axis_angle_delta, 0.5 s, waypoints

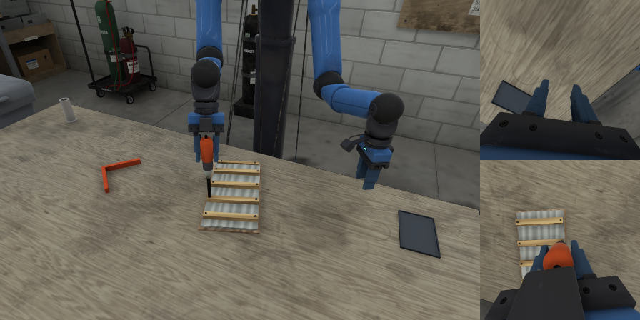R 644 82 175, 33 15 -93, 47 -88 2, 39. L 471 496 112, -1 0 -100, -87 -50 0, 40. Base. Camera 1246 461 665, -74 -34 -58, -42 91 1

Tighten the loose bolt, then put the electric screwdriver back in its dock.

right position: 0.0 -1.0 -0.1; rotation: 1.00 0.09 0.00 3.7; gripper: 0.1
left position: 0.0 0.0 0.0
base: 0.0 0.0 0.0
